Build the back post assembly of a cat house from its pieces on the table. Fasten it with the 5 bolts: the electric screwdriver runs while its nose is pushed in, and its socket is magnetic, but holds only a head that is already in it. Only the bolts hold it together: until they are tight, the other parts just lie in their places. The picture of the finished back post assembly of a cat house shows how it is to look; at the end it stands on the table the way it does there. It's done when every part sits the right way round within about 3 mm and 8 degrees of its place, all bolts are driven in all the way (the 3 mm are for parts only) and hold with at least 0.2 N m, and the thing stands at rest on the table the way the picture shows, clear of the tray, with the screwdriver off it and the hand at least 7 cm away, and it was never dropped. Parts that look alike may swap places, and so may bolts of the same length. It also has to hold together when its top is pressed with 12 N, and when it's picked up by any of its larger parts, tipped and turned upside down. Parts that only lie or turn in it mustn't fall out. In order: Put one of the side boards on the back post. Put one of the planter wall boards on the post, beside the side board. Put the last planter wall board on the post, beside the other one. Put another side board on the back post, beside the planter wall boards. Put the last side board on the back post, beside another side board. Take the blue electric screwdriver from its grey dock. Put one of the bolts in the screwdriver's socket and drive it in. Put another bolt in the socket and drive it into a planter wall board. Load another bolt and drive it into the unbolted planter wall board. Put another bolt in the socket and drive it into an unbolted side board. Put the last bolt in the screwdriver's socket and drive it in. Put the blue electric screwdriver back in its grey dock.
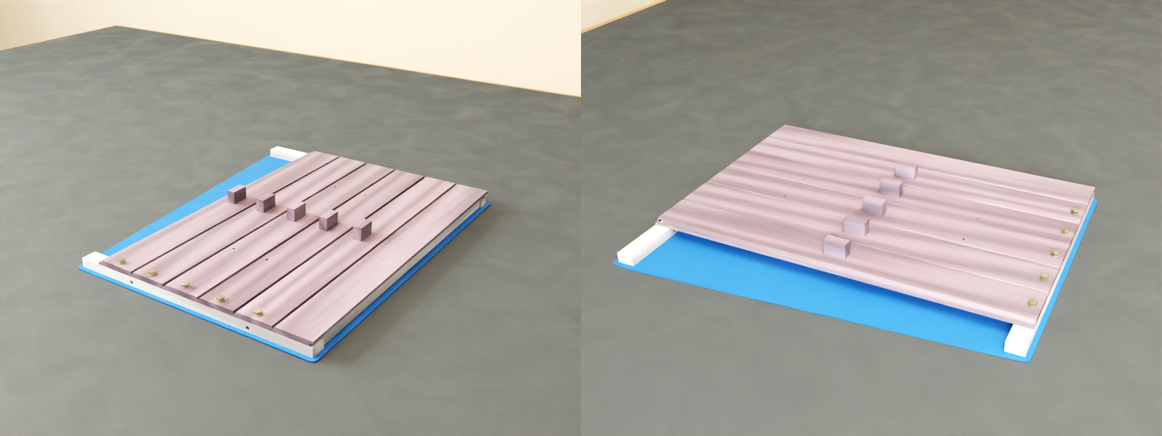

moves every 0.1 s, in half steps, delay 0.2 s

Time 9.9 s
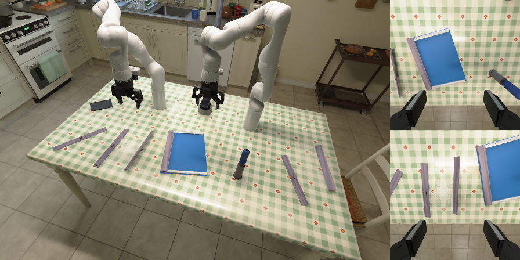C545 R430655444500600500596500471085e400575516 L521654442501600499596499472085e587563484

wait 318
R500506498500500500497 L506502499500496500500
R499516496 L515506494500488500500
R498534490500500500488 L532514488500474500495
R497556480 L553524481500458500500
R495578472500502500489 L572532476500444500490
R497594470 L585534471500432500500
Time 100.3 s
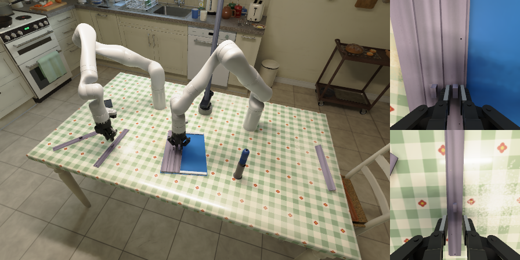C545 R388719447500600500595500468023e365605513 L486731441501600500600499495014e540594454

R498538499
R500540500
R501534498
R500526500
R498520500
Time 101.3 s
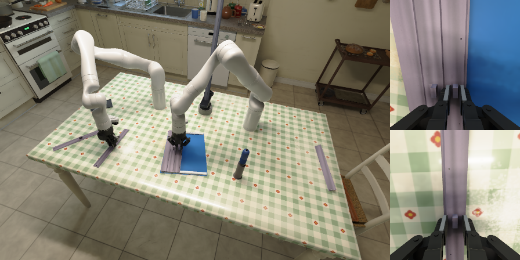C545 R388732447500600500595500468023e363611508 L486731441501600500600499495014e540594454

hold
hold
hold
hold
hold
hold
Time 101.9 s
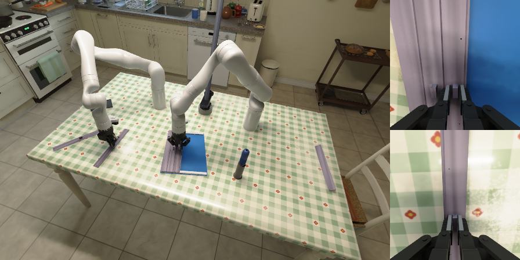C545 R388732447500600500595500468007e363611508 L486731441501600500600499495014e540594454

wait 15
L500500500500500500504
R500490498 L500490500
R500476498 L500476502
R500450498500502502500 L500450500
R504428499500504500500 L506430499500498500500
R526416498500518500500e545436516 L525422494500488500500e547452523
R551424500502536500500e566424502 L552428495502478500503
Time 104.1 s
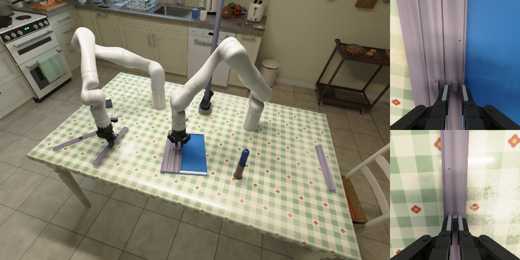C545 R388723446499600500594501467007e366605511 L487721441500600499600500496018e545589455

R573448496500550500500e586420483 L575452496502470500500
R578474497500558500500e600424471 L581472496500468500500
R581494496500562500500e610432462 L584490500500466498500
R583496496500562500500e618438462 L585494495500464500500
R586498497500564500500e621448466 L588496497502464500500
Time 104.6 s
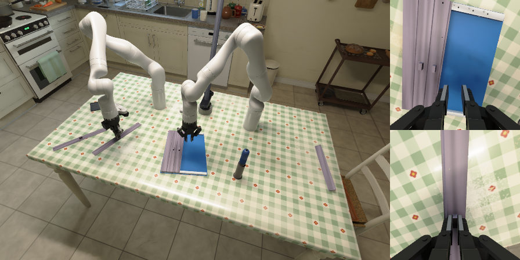C545 R406711445499600501570501429007e389586506 L504710440500600500598500521021e560577462

R586498497500566500500e622456470 L592498496500462498504
R586498497498566500500e621464474 L593498500500462500500
R585496495498566500500e617472481 L595498499500464500500
R587496495498564500500e612480485 L593496500500464500500
R585496495500562500500e608486488 L588496499500464498500
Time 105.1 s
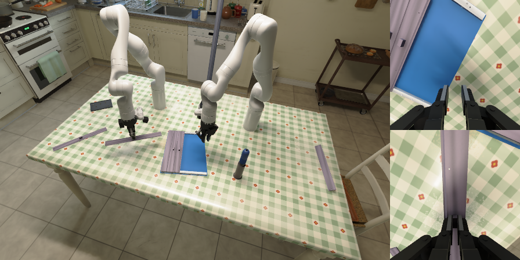C545 R428711443499600501517501401007e420575498 L528709439500600500585500553024e573570468

R585496493500562500500e607490492 L588496497500464498500
R585496493500562500500e606494496 L588496499502466500500
R587498495498562500500e607500500 L588498499502466500500
R586500497498562500500e606504504 L588498497500464500500
R586500497500562500500e607508508 L590500496500464498500
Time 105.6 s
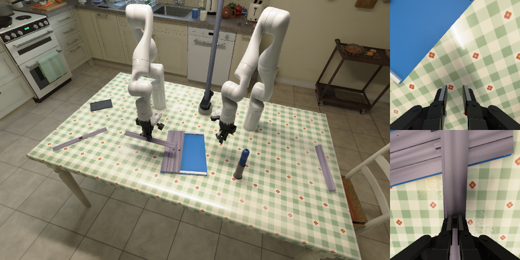C545 R450710441500600501460501408007e448573496 L552708439500600501564500577025e585565474

R584500498500564500500e610514512 L590498496500464498500
R586500499500564502500e613518517 L592496496500464498500
R587498501500564502500e615524523 L590496496500464500504
R587498501500564502500e618532526 L590500496500464500500
R586500497498564500500e619540530 L588500497500464498500
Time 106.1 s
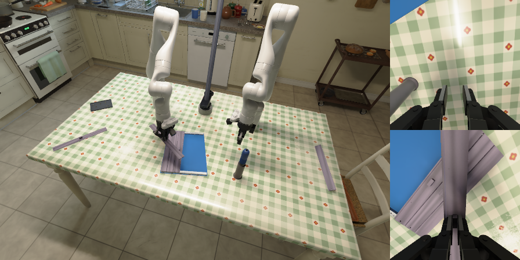C545 R472710441500600501416500446007e477577499 L575708438500600500535500594025e594563480

R586506497498562500500e621552530 L590500496500462498500
R584512491500562500500e620564526 L594498495501462498500
R566532494500550500500e593564510 L599496494501460498500
R540556496500530500500 L604496495500456498500
R514564499500512500500 L608498496500454498500
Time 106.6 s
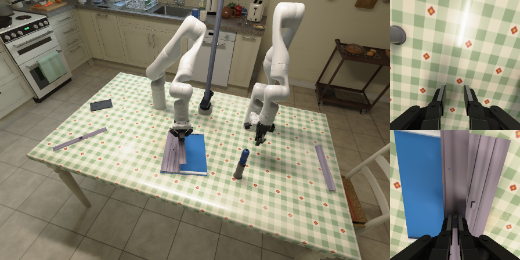C545 R493712440500600500400500499007e507591506 L600707437500600501501499600029e600562482

R502552500 L612498495500456498500
R498538500 L614498492500456500500
R496530501e507516488 L612498493500456500504
R499524502 L612496493501456498500
R499518502 L610494493501456498500
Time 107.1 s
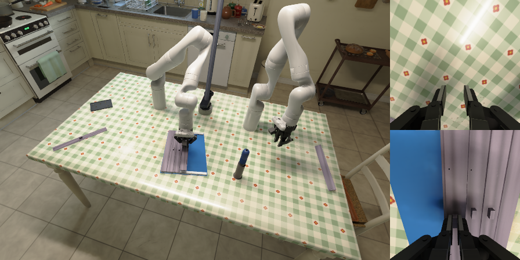C545 R495725439500600500400500504007e512598501 L629707435499600500461499592029e605563476

R500512500 L608496494500456498500
L608500496500456500500
L610500495500456500500
R500498500500502500500 L611498497500456500500e539524443
L609496498500454498500
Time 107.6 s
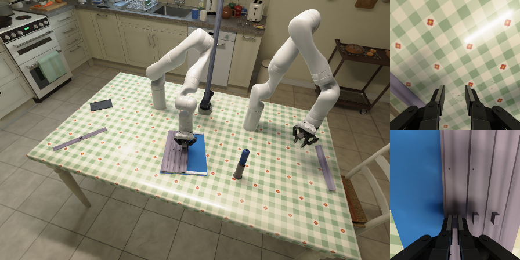C545 R494728439500600500400500504007e512599500 L658706434499600501428499569033e614567464

L609496498500454498500
L609498498500456500500
L610500502500456500504
L598510498500460500500
L583524496500466500500
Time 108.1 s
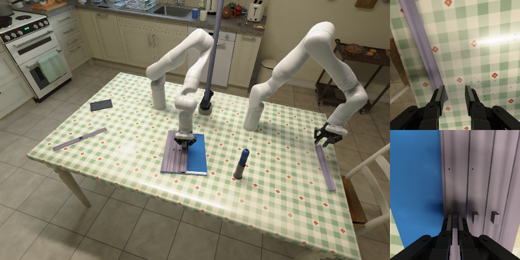C545 R495728439500600500400500505007e512599500 L686705433499600501406499535034e627576451

L554540495500478500500
L526548498500490498497
L508542498
L500528500
L500512500
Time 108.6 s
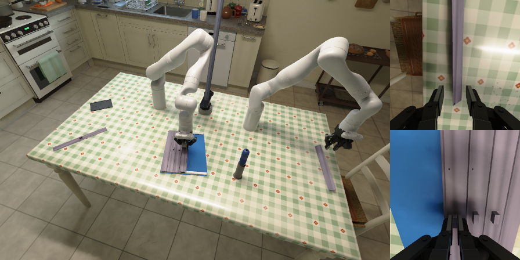C545 R495728439500600500400500505007e512599500 L699714433499600501402499517034e639584442

hold
hold
hold
hold
hold
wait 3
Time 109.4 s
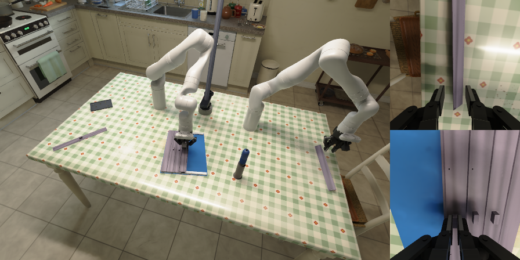C545 R495728439500600500400500505007e512599500 L699716433500600501402500518034e639585442

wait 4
R500502500
R500506500
R500508500
R500506500
R500504500
R500502500500500500515
R500502500500500500506
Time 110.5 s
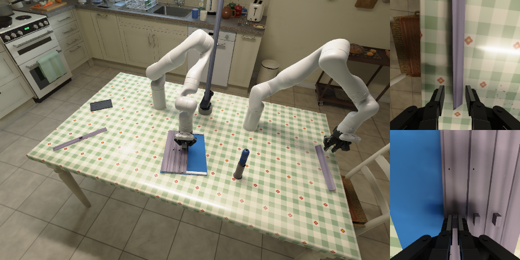C545 R495729439500600500400500505007e513600499 L699716433500600501402500518034e639585442

hold
hold
hold
R498500500
R496500501
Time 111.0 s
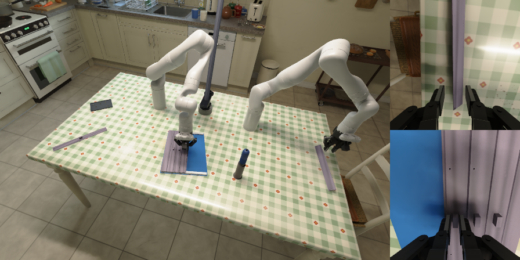C545 R495729439500600500400500505013e513600499 L699716433500600501402500518034e639585442

hold
R496500499
hold
hold
R498500500
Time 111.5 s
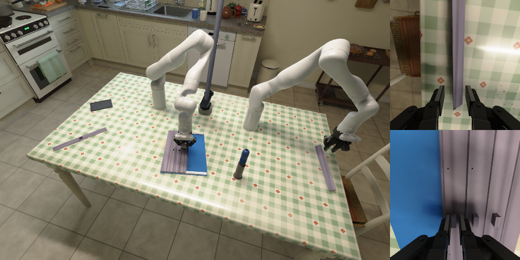C545 R494729440500600500400500505013e512600499 L699716433500600501402500518034e639585442

R498500500500500500504
R500500500
R502500500
R504500499
R504500499500500500497
hold
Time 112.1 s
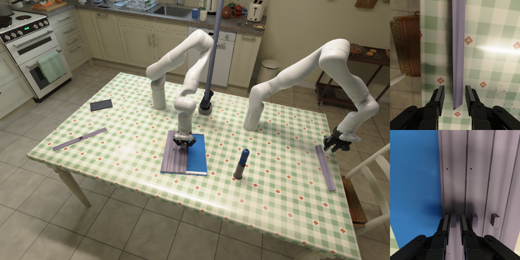C545 R494729439500600500400500505017e512600499 L699716433500600501402500518034e639585442

R500500500
hold
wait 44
R500500500500500500504
R500492500
R500478500500500500503
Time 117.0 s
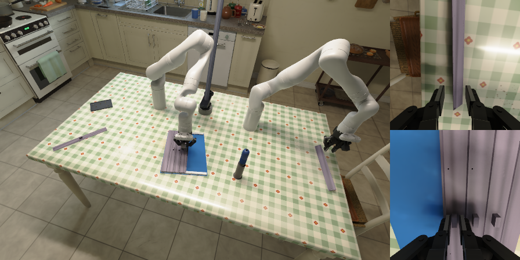C545 R494729439500600500400500505014e512600499 L699716433500600501402500518034e639585442

R500452500
R496432501e485466531
R478420501500504500500
R452424506500508500503
R424448509500512500500e461464508
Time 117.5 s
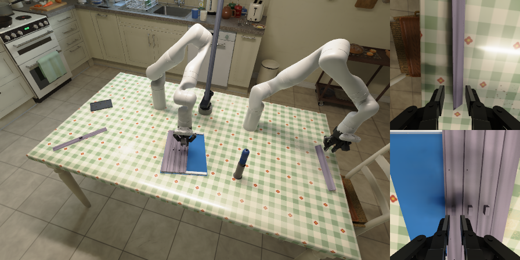C545 R492716440500600500400500506017e508593505 L699716433500600501402500518034e639585442

R406478513502514500500
R394498514502518500500
R392500512500518500500e458486471
R394500512500518500500
R394500512500516502500
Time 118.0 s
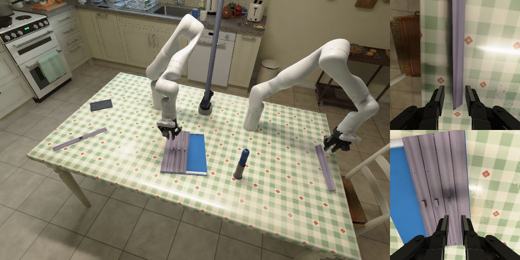C545 R468709443501600500402501519020e497586502 L699716433500600501402499518034e639585442

R394500514500516502500
R392498514500518500504e454494466
R391496511500518500500
R393496510500518500500
R396498512500516500496
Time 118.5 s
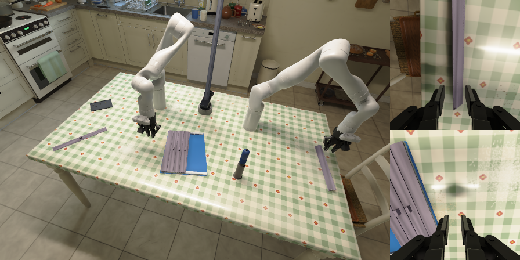C545 R440709446501600500406501534025e484583494 L699716433500600501402499518034e639585442

R392500512500516500500e446506458
R392500514500516502500
R392500514500518502500
R394498514500518500500
R396500513500518500500e432516459
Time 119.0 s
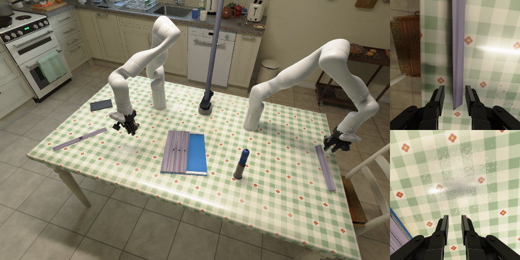C545 R412709450500600500412500548021e469584483 L699716433500600501402500518034e639585442

R394500514500518500500
R392500514500516500505
R392498514500516500500e425522465
R396500513500516500500
R394498512500518500497
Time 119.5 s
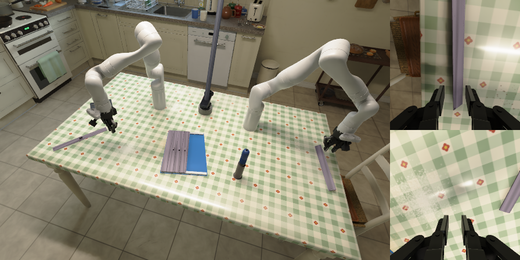C545 R384709453501600500421501561026e450589474 L699716433500600501402500518034e639585442

R394498512500518500500
R393502510500518500500e418534475
R391504511498518500500
R392504512498516500500
R394500512500516500500e415540490
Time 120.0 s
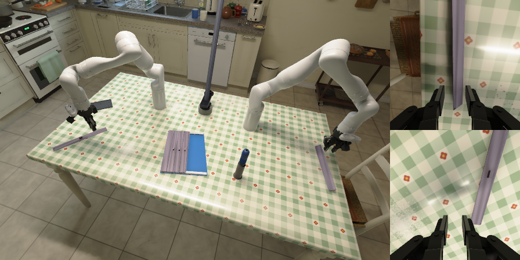C545 R356709457501600500432501573023e428597467 L699716433500600501402499518034e639585442

R407512509500516500500
R421528507500512500504
R450542506498508500500
R478546503
R498538500
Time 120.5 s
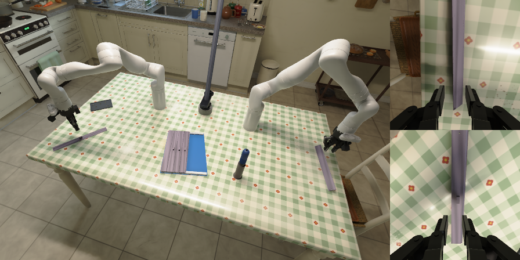C545 R334714459502600500441501581023e408608465 L699716433500600501402499518034e639585442

R502526501500500502504
R502512500500500502504
Re504508493
R500500500500500500497
hold
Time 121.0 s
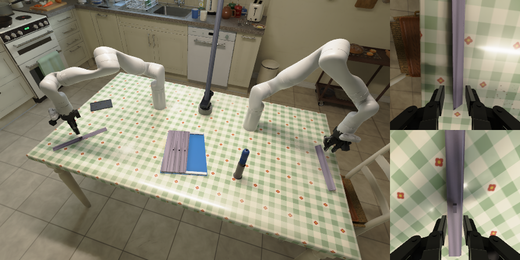C545 R334720459501600500441501581027e407611464 L699716433500600501402500518034e639585442

hold
hold
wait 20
R500506500
R500516500
R500528500
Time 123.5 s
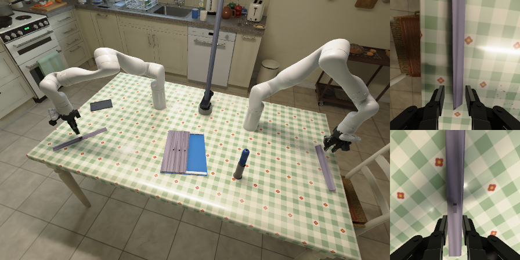C545 R333720459501600500441501581024e407611463 L699716433500600501402500518034e639585442

R500536500
R500538500
R502536500
R500528500
R500524502
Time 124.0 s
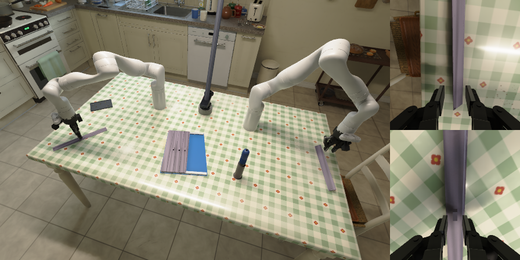C545 R333729459501600500441501581024e405615462 L699716433500600501402500518034e639585442

R500516500
R502506500
hold
hold
R500498498498500500476
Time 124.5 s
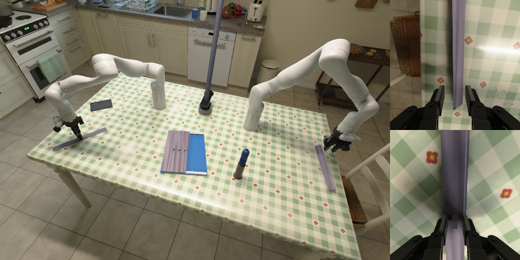C545 R334732460501600500442501581024e404617461 L699716433500600501402500518034e639585442

hold
hold
hold
hold
hold
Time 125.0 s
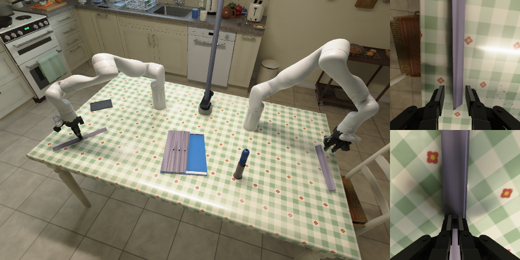C545 R334732459501600499442501581007e404617461 L699716433500600501402500518034e639585442

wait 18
R500498500
R500488500
R500474502e512490499
R502448500
R510428498502494500500
R528414495502478500500
R556424494502460500500
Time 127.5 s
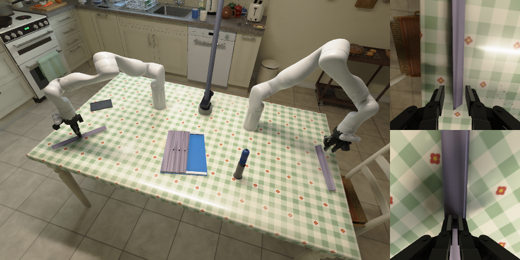C545 R334725460501600499441501581007e408611463 L699716433500600501402500518034e639585442

R584454491500444500500e562418542
R600480489500432500500e556412558
R611496489502426500500
R614496486500426502500
R614500484500426500500
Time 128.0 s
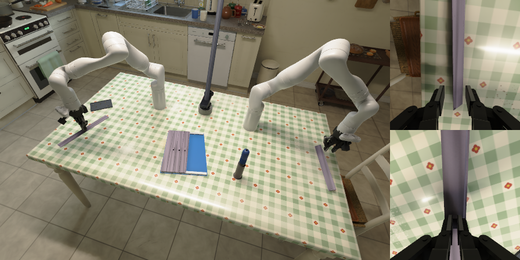C545 R353711457501600500411501546007e422591474 L699716433500600500402500518034e639585442

R610500485500426500500
R608498488502424500500
R611498489502424500500
R611500489500426500500
R611500489500426500500e546474534
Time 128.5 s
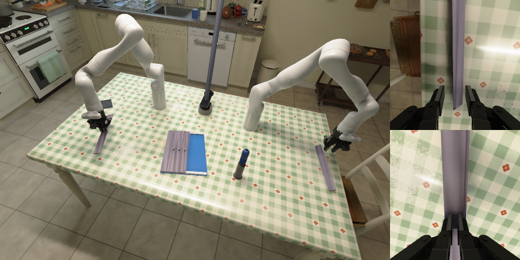C545 R383711453500600500402500479007e436580485 L699716433500600501402500518034e639585442

R609500489500426500500
R611500489502426500500
R610500487500426500500
R610498487500426498500
R608498486500426498500
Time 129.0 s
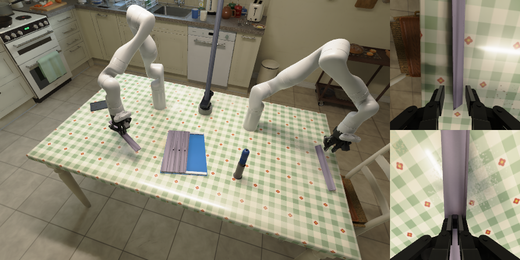C545 R413711450500600501438500422007e447574494 L699716433500600501402500518034e639585442

R610498485500426500500e534494514
R610498487500426500500
R611496489500426500500
R609498489500426500500
R613498489502426500500
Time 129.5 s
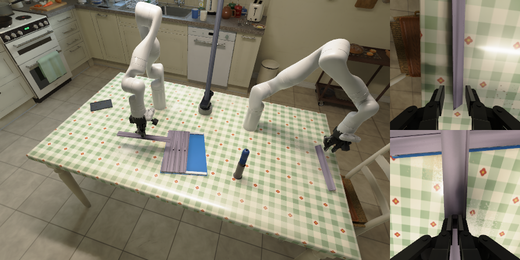C545 R442711447499600500501500400007e454572499 L699716433500600501402500518034e639585442

R613500489502426500500
R612500487500426498500e533510492
R609500489500426498500
R608500488500426500500
R607500484500426500500
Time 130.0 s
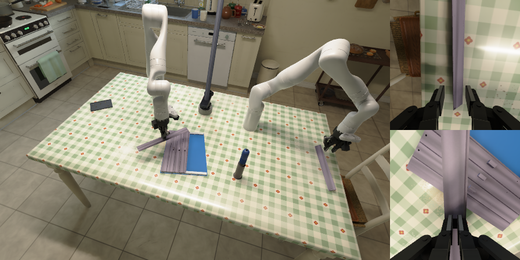C545 R472711445500600500564501423007e462574497 L699716433500600501402500518034e639585442

R607502484500426500500
R602508487500430500500
R595514491500436500500
R562536493500456498500e534530469
R532554494500478498500
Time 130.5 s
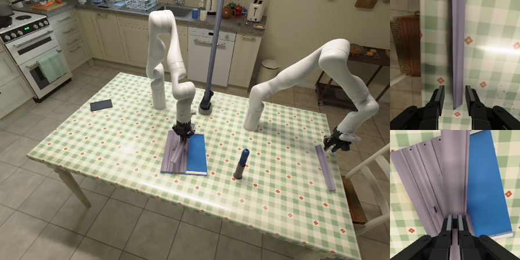C545 R499711442499600500598501479007e470580490 L699716433500600501402500518034e639585442

R508558498
R500546500
R496534501500500500500
R496528501
R500520500
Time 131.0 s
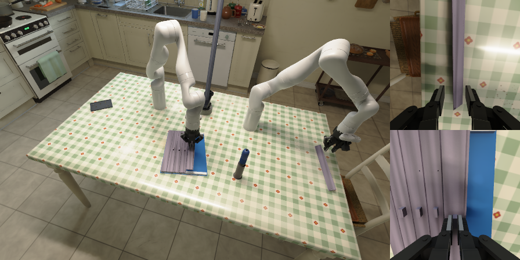C545 R505723441499600500600501495007e475586483 L699716433500600501402500518034e639585442

R500516500
R500508500
hold
hold
hold
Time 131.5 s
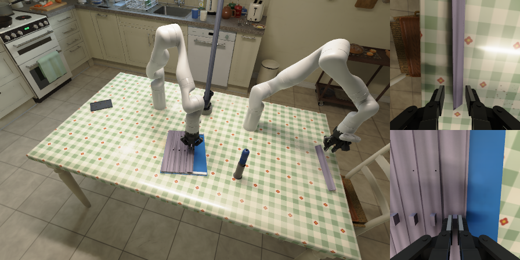C545 R505728442499600500600501495007e476588482 L699716433500600501402500518034e639585442

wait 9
R500502498
R499506496
R497508497
R498506500
R500504502498500500500
R500504502498500500514
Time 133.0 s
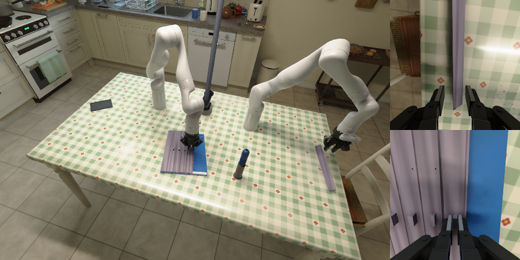C545 R505729441499600500600501495007e476589481 L699716433500600501402500518034e639585442

R500502500500500500506
hold
hold
hold
hold
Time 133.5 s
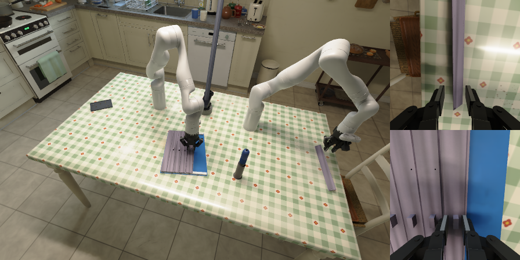C545 R505730441499600500600501495013e476589481 L699716433500600501402500518034e639585442

hold
R498498500
R496498501
R494500501
R494502501
hold
R496500501
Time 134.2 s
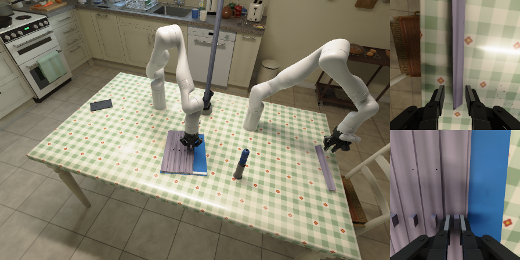C545 R504729441499600500600501495013e475589481 L699716433500600501402500518034e639585442

hold
R498500499500500500504
R500500498
R504500499
hold
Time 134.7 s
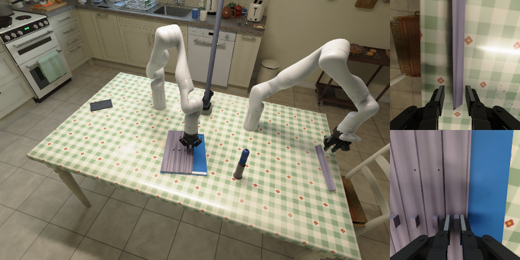C545 R503729441499600500600501495013e475589481 L699716433500600501402500518034e639585442

R504500501500498500497
hold
hold
hold
hold
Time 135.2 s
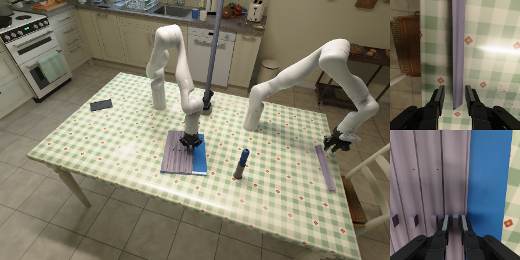C545 R504729441499600500600501495013e475589481 L699716433500600501402500518034e639585442

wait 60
R500492500 L500508500
R500482500500500500503 L500518498
R500460500 L498534499
R499440502500502500505 L500544498e516522482
R496416501499504494500 L500546500
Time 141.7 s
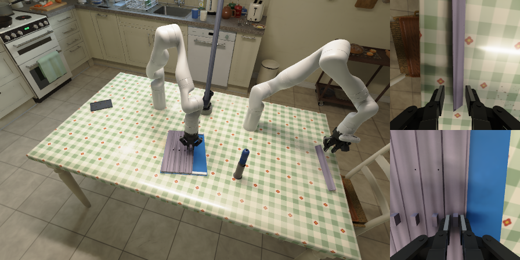C545 R504727441499600500600501495018e474587483 L699718433500600501402499518034e641586441

R492408502497506488500e449448554 L500540502
R484408500494510477500 L500532502
R482416502491512465503 L500530502500498500500
R476428502492516459500 L500522498
R478438503494516458500 L500518500500500500466
